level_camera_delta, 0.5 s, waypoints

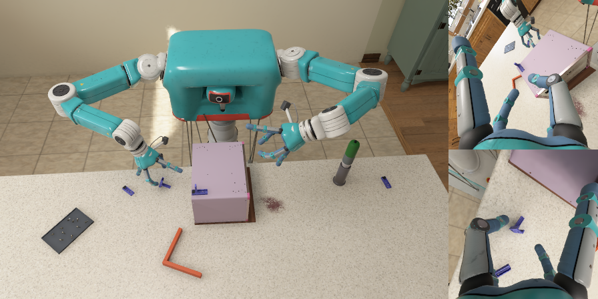R -242 1011 749, 38 92 -9, -25 0 -97, 64, tips 0 -39 123, 96 0 109, 0 39 123, -94 0 111. L 103 757 657, -84 54 6, 7 0 100, 26, tips 0 20 123, 93 0 111, 0 -19 123, -91 0 113. Base. Camera 1088, -1 76 65, 100 1 0

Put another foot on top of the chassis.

R501518500500499500478t500513499i500500501m500485498r498500498 L500500500500500500501t500500500i503500497m500500500r496500496 B500500500
